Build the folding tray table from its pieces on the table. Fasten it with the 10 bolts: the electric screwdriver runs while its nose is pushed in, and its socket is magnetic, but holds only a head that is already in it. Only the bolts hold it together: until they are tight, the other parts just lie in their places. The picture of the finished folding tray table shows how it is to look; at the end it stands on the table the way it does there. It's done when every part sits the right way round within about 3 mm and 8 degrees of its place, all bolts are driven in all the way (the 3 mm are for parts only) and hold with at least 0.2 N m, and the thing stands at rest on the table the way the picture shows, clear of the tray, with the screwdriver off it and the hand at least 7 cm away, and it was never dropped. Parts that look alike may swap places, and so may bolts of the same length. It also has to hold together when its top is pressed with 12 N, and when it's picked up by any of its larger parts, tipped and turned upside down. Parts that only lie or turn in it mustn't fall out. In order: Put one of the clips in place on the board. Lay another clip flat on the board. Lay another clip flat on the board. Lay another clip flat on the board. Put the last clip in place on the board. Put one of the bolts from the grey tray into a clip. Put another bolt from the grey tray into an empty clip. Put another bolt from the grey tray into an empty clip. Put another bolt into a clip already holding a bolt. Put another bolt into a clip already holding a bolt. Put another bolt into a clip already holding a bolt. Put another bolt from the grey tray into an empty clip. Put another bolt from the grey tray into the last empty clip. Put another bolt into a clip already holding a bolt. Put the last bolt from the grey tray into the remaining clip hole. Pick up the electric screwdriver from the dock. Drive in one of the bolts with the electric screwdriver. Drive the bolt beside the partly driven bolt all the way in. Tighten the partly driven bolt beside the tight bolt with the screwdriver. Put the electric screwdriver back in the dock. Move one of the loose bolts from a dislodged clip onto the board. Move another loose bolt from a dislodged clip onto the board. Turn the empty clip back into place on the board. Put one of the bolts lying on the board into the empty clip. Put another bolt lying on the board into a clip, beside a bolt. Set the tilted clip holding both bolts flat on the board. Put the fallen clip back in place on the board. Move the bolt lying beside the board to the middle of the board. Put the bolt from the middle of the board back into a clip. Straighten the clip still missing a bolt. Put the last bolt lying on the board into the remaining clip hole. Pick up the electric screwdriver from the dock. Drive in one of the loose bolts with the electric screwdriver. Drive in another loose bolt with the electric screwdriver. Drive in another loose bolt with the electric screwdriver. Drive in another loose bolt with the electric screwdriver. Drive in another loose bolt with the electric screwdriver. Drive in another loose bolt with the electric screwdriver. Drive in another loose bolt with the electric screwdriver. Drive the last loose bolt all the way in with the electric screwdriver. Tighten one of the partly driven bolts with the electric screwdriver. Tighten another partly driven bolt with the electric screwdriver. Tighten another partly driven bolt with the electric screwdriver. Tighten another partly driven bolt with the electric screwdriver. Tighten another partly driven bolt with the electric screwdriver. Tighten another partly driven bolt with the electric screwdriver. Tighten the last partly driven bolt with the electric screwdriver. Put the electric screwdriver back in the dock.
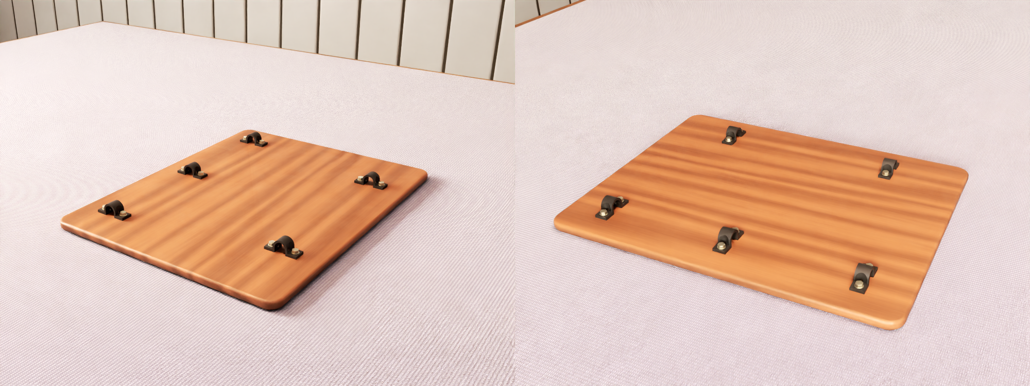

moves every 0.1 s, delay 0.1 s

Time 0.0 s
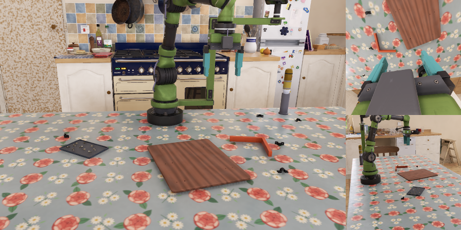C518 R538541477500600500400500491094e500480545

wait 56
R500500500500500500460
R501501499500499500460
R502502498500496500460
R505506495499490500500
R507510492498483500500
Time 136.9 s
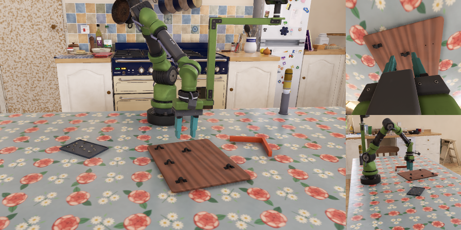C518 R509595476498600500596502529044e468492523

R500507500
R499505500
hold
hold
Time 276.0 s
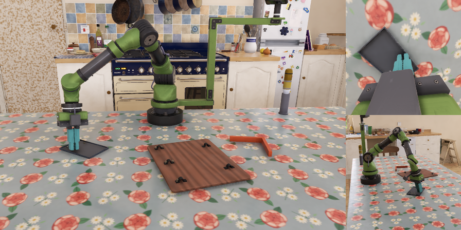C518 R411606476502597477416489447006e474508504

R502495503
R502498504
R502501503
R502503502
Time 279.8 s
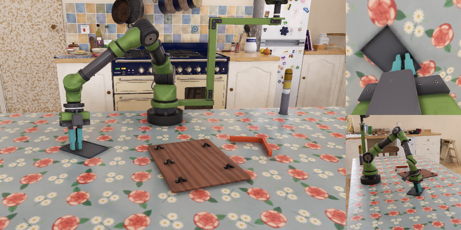C518 R413607478503597476416490447012e473507505

R500497499491499492500
R500497499489499490500
R500498500487499489500
R500498500486499489500
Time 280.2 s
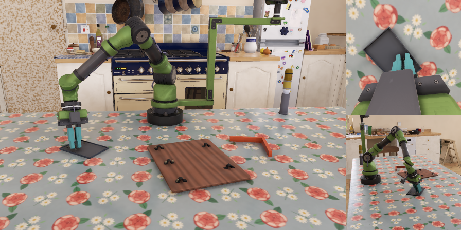C518 R413606478516591461415493448012e464506509

R500498500486499488500
R500498500487499488500
R500499500487499489500
R500499501487499489500
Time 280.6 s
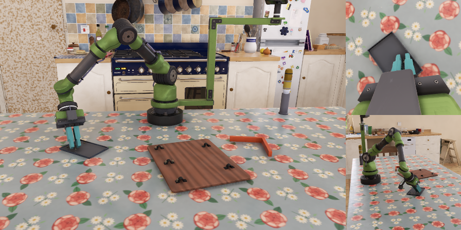C518 R413605478531577444415496448012e452508515

R499498501488499490500
R499499501490499491500
R499499501492500493500
R499500501495500495500
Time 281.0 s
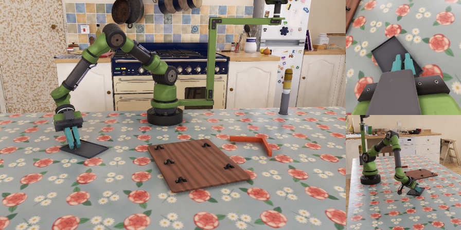C518 R412605478541563434415499447012e442512520

R500500500497500497500
R500502500
R500503500
R500503500
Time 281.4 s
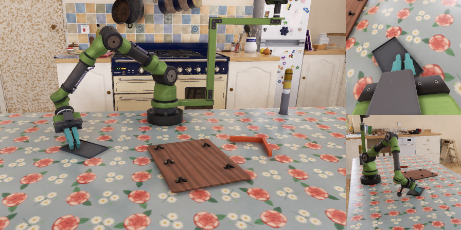C518 R412605478542560432415500447012e440514520

R500502500
R500503500
R500504501
R500500500500500500500
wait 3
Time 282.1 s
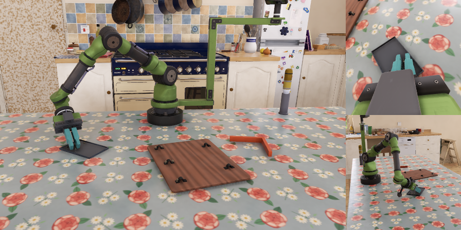C518 R412605478542560432415500447012e440514521

hold
hold
R500500500500500500488
hold
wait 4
